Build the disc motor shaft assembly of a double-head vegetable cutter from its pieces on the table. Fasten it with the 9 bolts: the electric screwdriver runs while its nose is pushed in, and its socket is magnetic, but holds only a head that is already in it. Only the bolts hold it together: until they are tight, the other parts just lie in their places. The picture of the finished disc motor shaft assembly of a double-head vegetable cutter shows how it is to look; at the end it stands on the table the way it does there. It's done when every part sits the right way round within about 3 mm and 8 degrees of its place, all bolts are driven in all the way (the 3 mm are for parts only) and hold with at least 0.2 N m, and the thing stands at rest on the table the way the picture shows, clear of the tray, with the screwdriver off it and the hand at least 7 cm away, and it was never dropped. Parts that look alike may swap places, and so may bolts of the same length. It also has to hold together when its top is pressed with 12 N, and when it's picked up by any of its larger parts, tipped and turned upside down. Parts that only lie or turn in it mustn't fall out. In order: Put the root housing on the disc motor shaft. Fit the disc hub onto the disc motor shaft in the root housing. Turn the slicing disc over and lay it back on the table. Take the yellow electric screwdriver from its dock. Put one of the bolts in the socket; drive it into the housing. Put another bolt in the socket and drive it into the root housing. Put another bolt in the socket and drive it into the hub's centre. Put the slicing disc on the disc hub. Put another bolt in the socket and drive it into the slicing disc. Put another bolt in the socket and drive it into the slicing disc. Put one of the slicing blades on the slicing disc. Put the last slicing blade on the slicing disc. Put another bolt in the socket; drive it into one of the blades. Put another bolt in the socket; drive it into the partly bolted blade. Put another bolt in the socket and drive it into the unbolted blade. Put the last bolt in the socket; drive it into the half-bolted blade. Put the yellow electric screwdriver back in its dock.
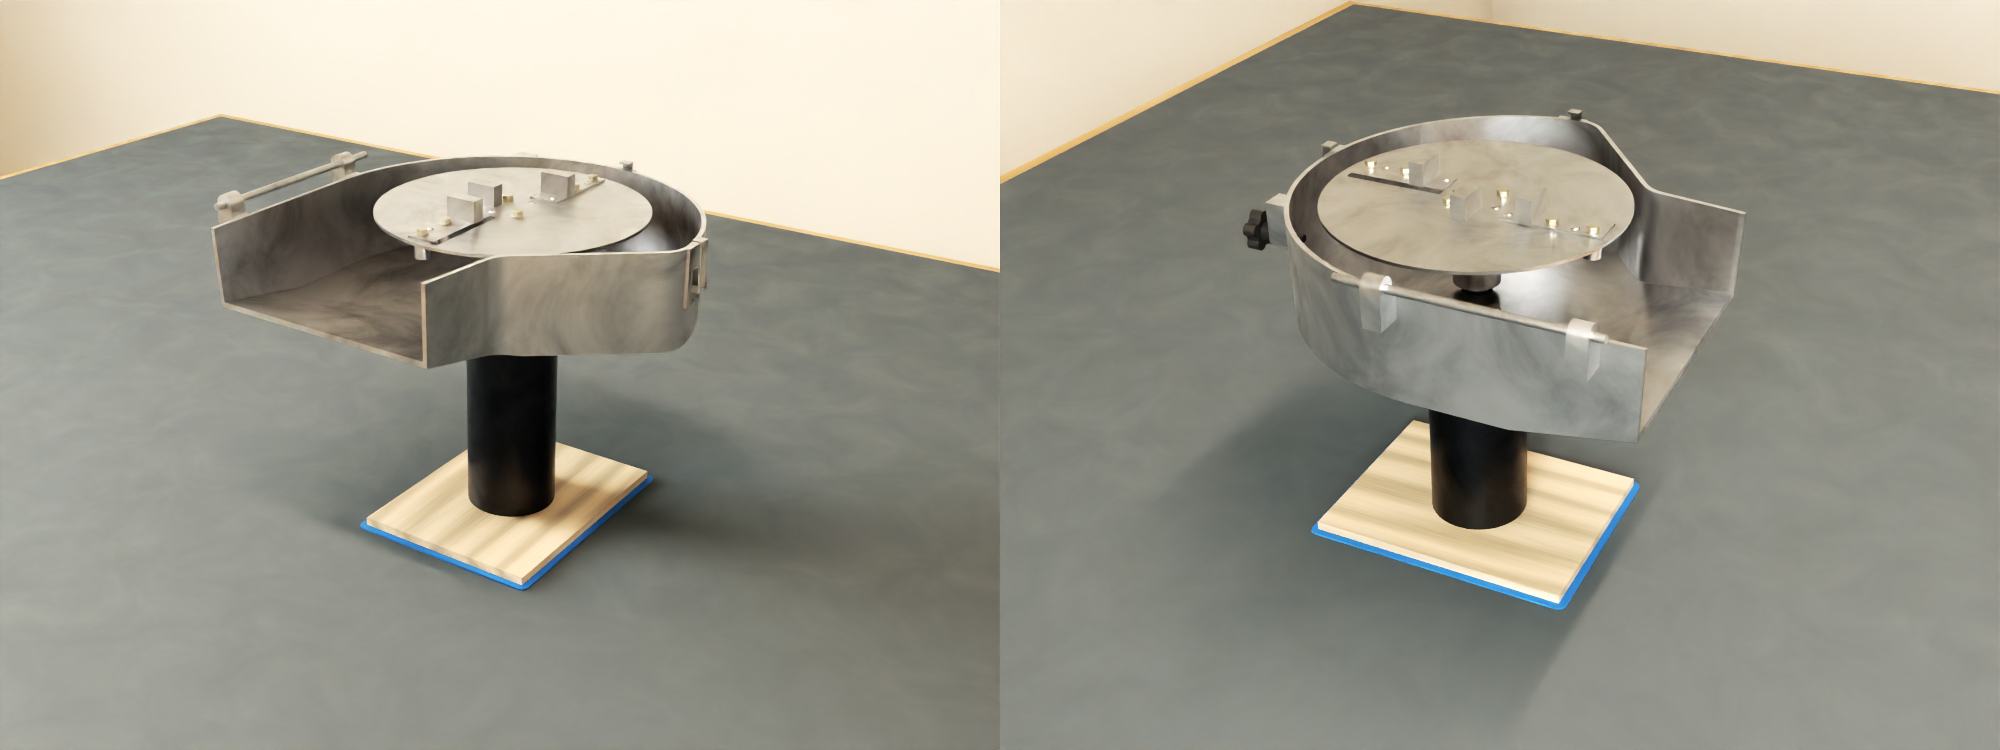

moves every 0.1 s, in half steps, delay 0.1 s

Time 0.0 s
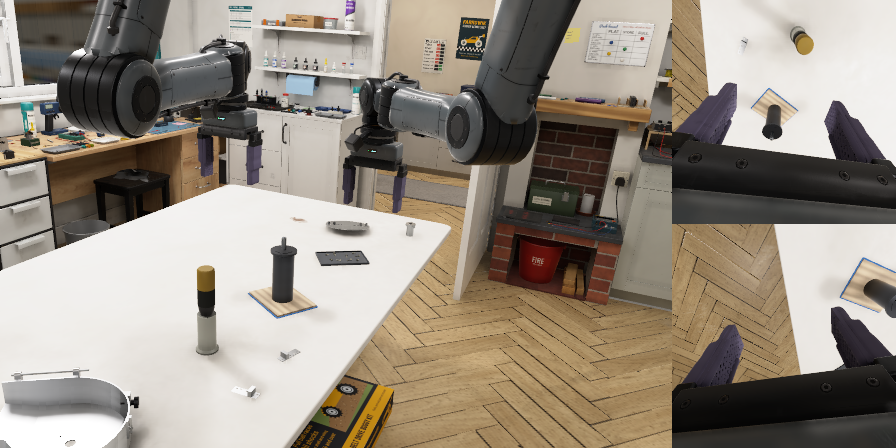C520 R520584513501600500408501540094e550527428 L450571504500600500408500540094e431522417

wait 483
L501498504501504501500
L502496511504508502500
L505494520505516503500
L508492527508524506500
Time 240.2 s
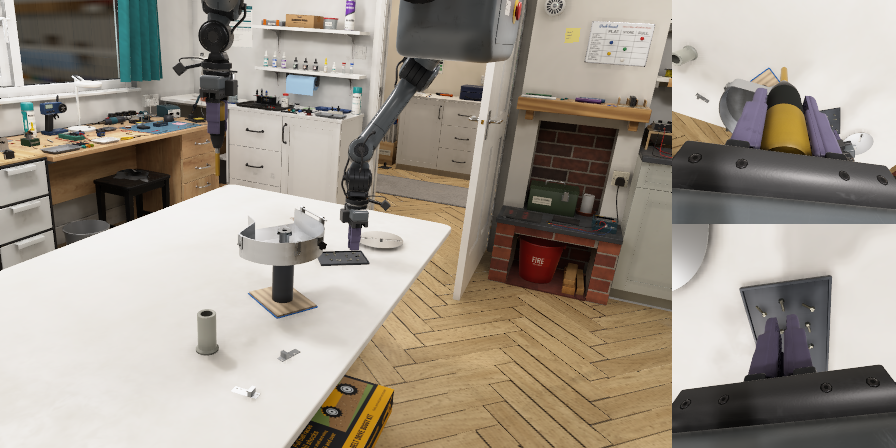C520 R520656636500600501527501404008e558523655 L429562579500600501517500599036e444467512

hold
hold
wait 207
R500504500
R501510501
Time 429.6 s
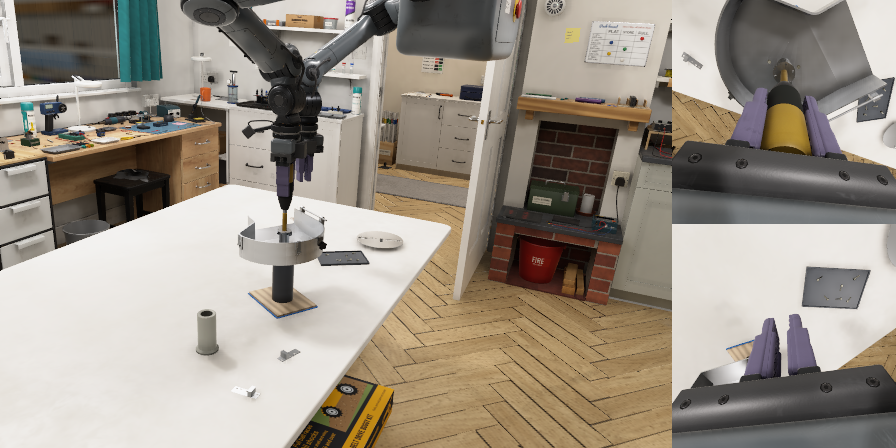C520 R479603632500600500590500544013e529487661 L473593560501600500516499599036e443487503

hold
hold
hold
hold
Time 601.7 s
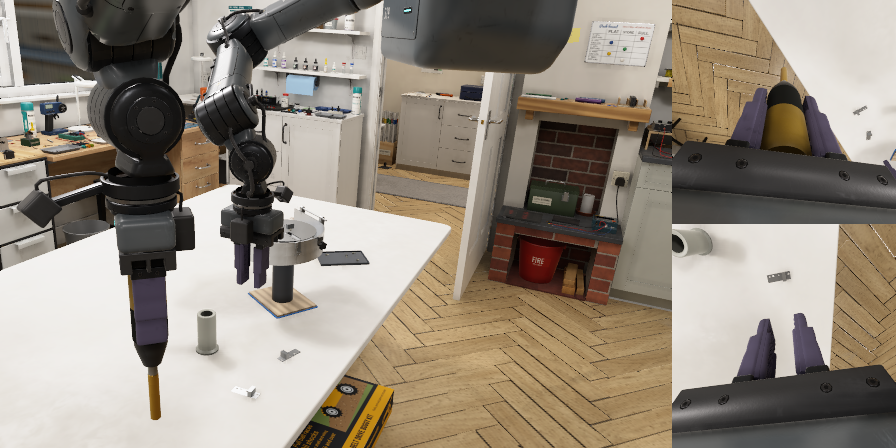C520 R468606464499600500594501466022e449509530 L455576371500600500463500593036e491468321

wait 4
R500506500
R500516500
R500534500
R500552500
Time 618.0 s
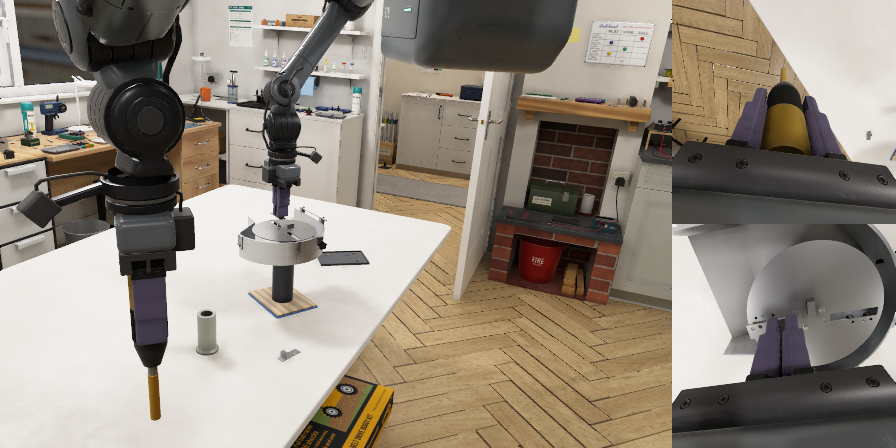C520 R470610569499600501560501420006e505479596 L455576371500600500463500593036e491467320

R501514501
R501518501
R500514500
R500508500
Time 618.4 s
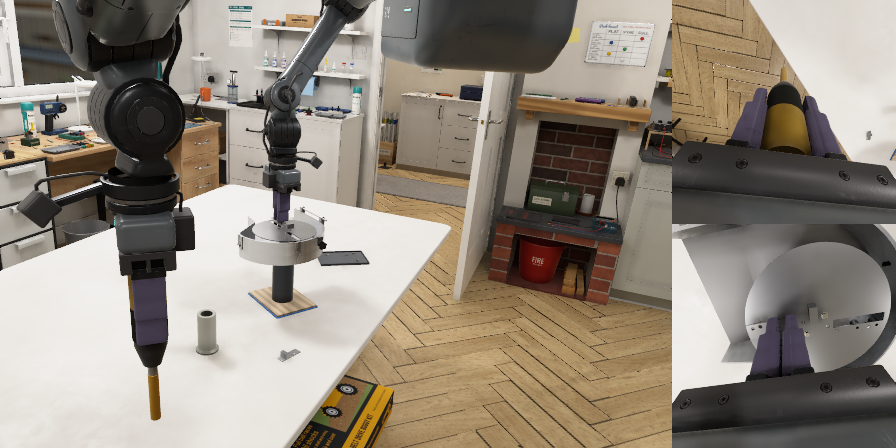C520 R471613569500600501559501419006e503481596 L455576371500600500463500593036e491467320

hold
R500502500
hold
R499502499
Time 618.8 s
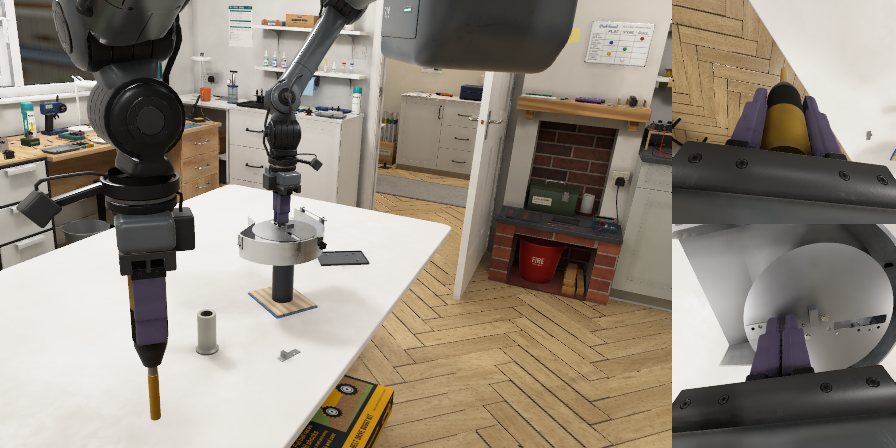C520 R471614569500600501559501419006e502482596 L455576371500600500463500593036e491467320

hold
R500502500
R500504500
hold
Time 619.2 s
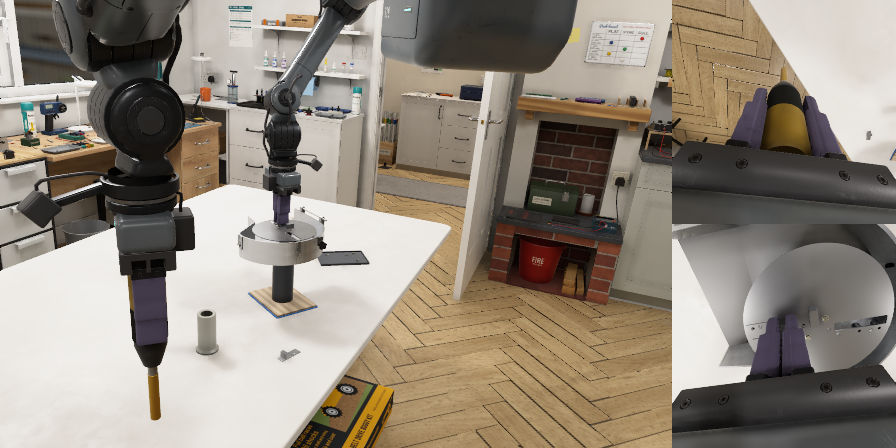C520 R471614569500600501559501419006e502482595 L455576371500600500463500593036e491467320

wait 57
R500502500500502500514
R500502500500502500512
hold
hold
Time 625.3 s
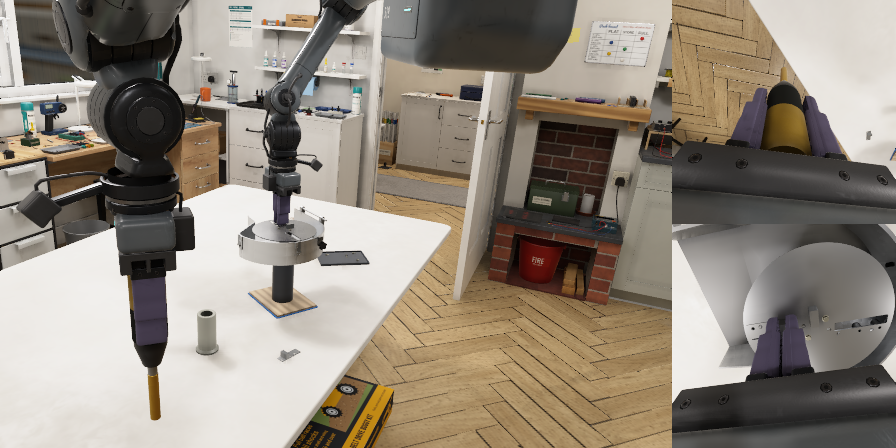C520 R471614569500600501558501419006e502482595 L455576371500600500463500593036e491467320

hold
hold
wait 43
R499498499
R499490499
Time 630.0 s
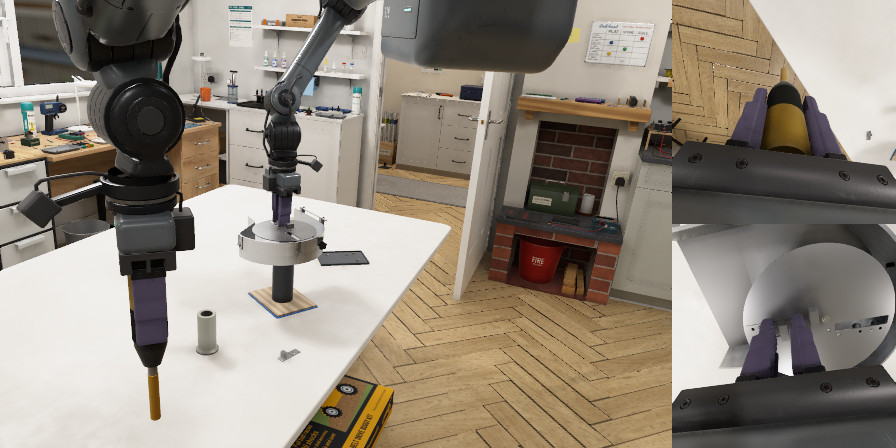C520 R471615569500600501558501419018e502482595 L455576371500600500463500593036e491467320

R499480496500496500500
R502472487500492500500
R504470472500484500503
R507474454500474500500
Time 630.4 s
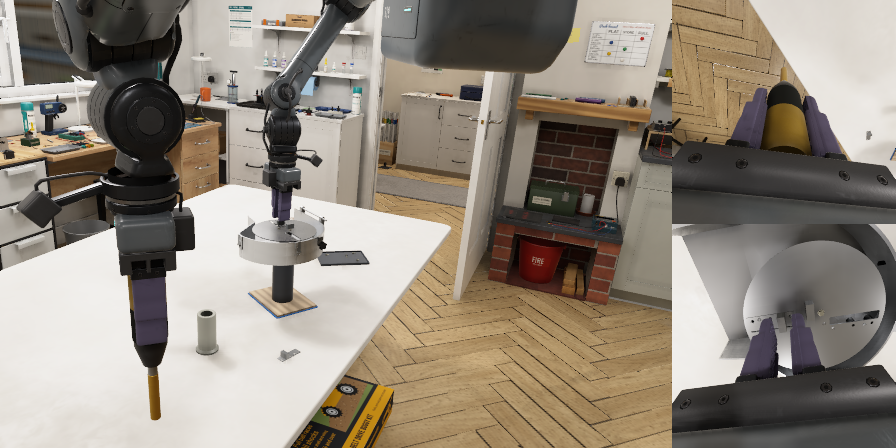C520 R471610567500600501561501421018e504480596 L455576371500600500463500593036e491467320

R508482434500464500500
R512492417500456500500
R514498407500450500500e450520483
R514498404500448500500
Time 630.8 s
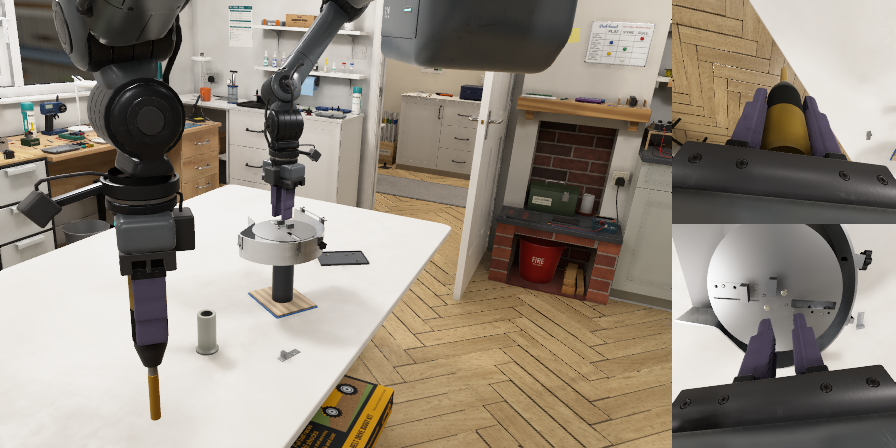C520 R473606554499600501580501439021e501481595 L455576371500600500463500593036e491468320

R511500407500448500500
R515506409501448499500
R512516411500448500500
R510530421499448499500
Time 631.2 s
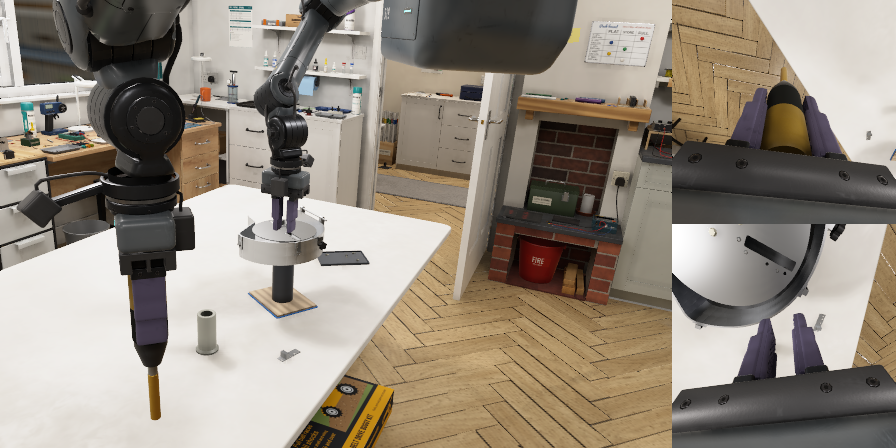C520 R475607533499600501597501476021e487488589 L455576371501600500463500593036e491468320

R511546431499448499500e434546441
R508562437500448500500
R506572441500448500500
R507576445500448500500
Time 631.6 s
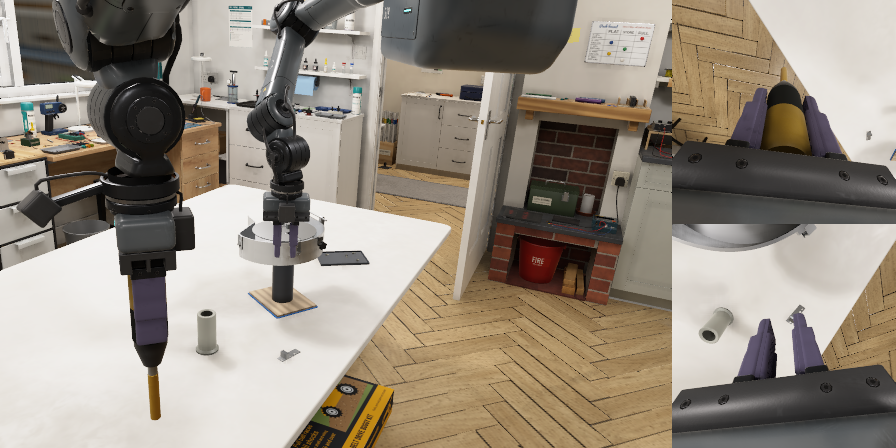C520 R477617517499600500599501517021e472499576 L455576371500600500463500593036e491468320

R507576448499448501500
R509576447499448501500e486562437
R510574451500452500500
R507570456500460500500
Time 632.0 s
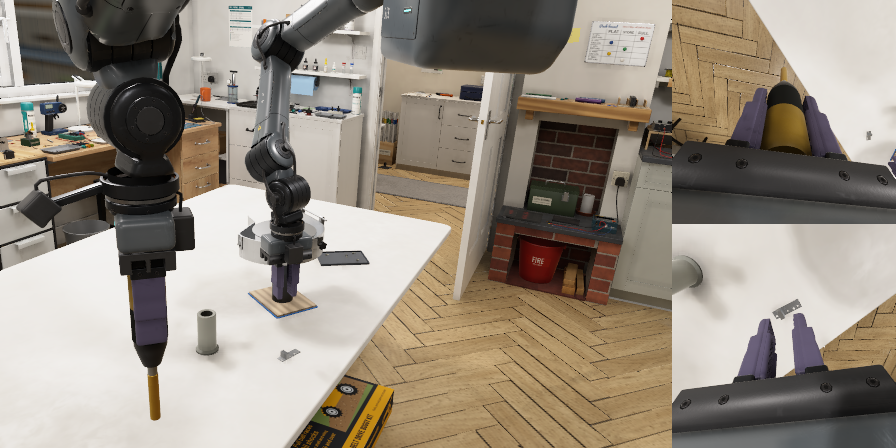C520 R478634505499600500584501555021e466513560 L455576371500600500463500593036e491468320

R501564465500468500500e507546451
R503554479500478500500
R503540489500488500500
R499524496
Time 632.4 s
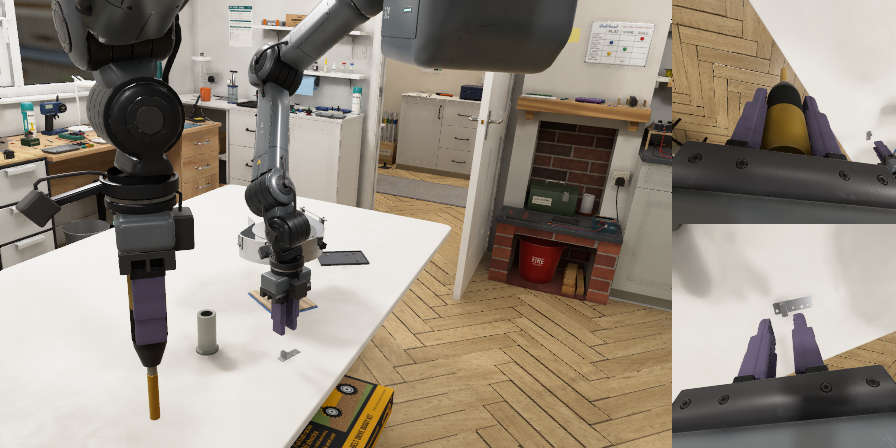C520 R479649497500600500567500574021e467523548 L455576371501600500463500593036e491467320

R499512499
hold
hold
hold
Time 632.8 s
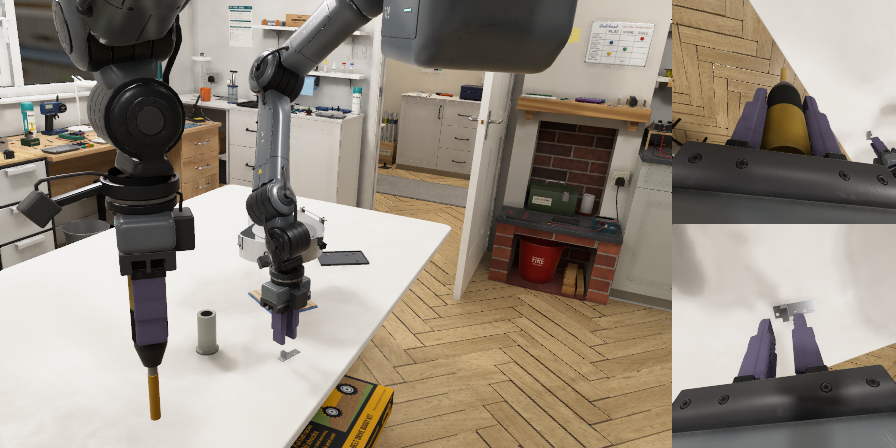C520 R479652497500600500566500575021e467525546 L455576371500600500463500593036e491468320

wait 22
R500502500
R500510500
R500518500
R500524500
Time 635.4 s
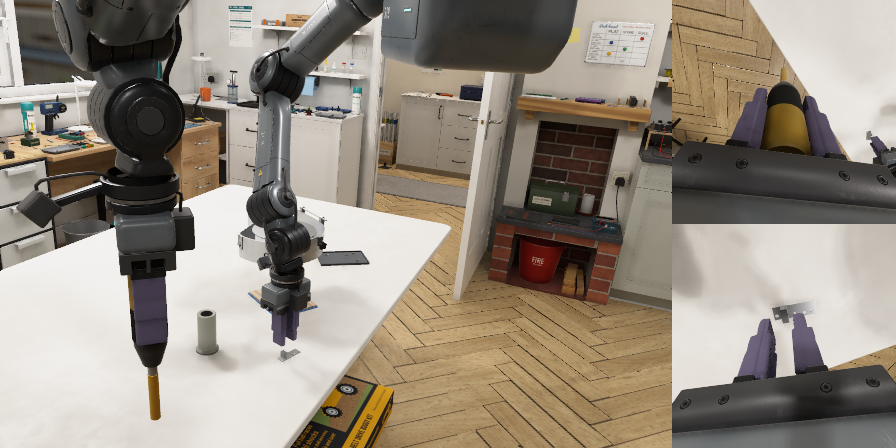C520 R479654497500600500566500575021e467526546 L455576371500600500463500593036e491468320

R500528500
R503528500
R501522501
R499516499
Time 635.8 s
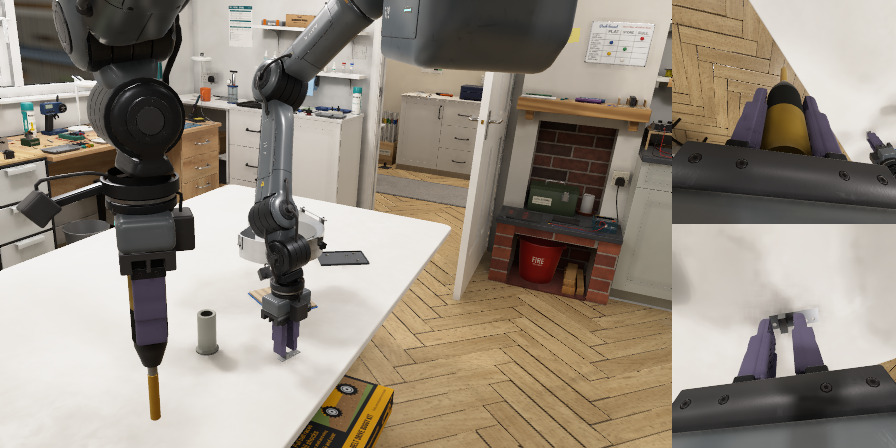C520 R480660497500600500566500575021e469529543 L455576371501600500463500593036e491468320

R500512500
R500508500
hold
hold
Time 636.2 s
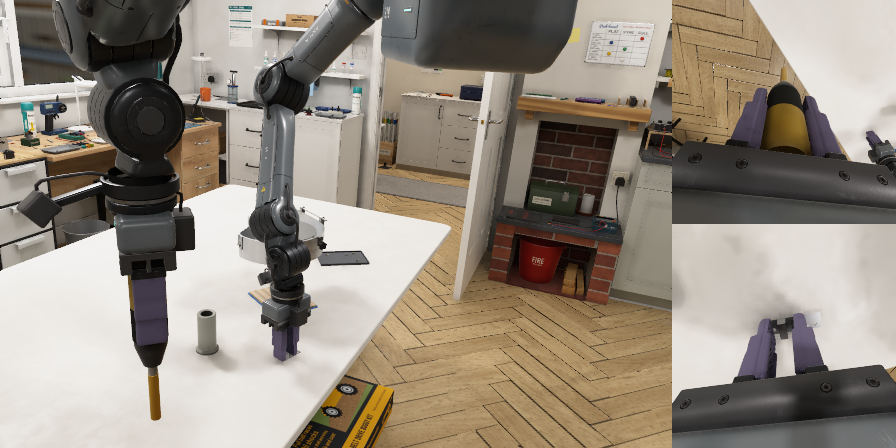C520 R480662497500600500566500575021e470531541 L455576371500600500463500593036e491468320

R499500499500500500478
hold
R500500500
hold
hold
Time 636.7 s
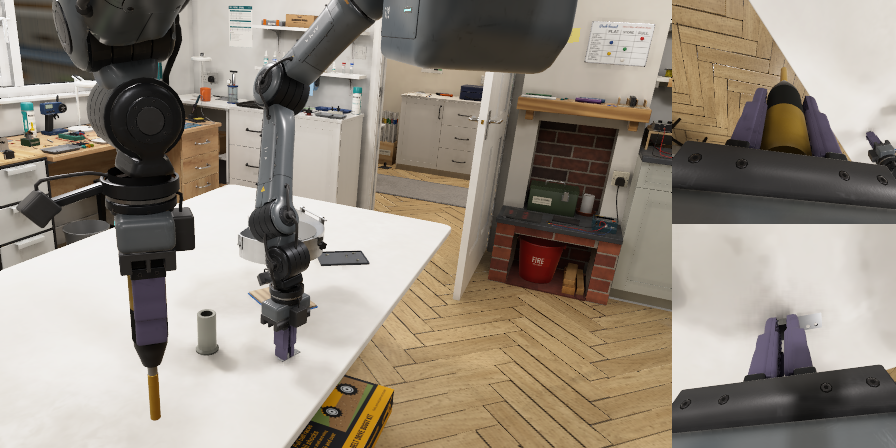C520 R479662497500600500566500575007e470531541 L455576371500600500463500593036e491468320

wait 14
R500498500
R500490500
R499478501500502500500
R497462508500510500500
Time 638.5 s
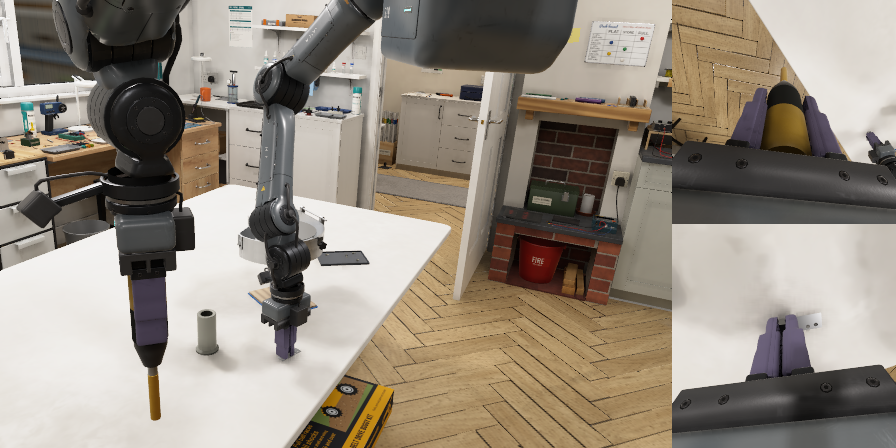C520 R480661497500600500566500575006e470530542 L455576371500600500463500593036e491468320

R498446515500522500500
R497432524500532500500
R498424531500542500500
R498418537500550500500e512452573
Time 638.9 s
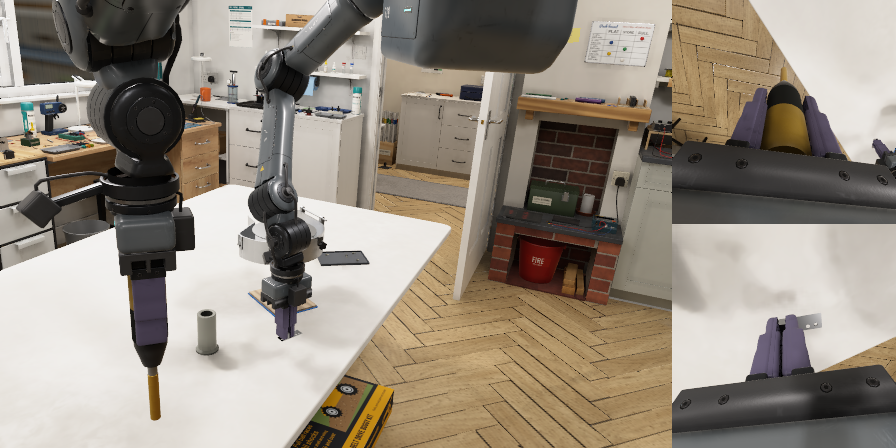C520 R479649500500600500577500564006e470524552 L455576371500600501463500593036e491468320

R496416538500554500500
R496416538500554500500
R498416540500556500500
R498414540500556500500
